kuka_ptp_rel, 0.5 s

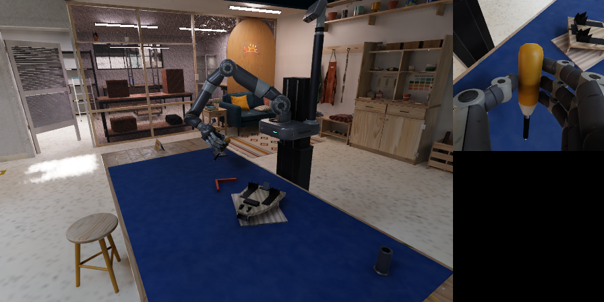R joints 33 49 -1 98 -15 107 -111, 399 -126 208, -47 69 -55, 83 55 -2, 28, tips 0 -26 175, 30 26 178, 0 26 178, -30 25 177. Torso joints 820. Base. Camera 1134 1188 690, -47 -82 -33, -86 50 -2

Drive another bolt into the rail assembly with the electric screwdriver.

PTP_REL {A1 -4.93, A2 -0.33, A3 4.67, A4 3.29, A5 7.62, A6 2.68, A7 2.48}
GRIP(13.0)
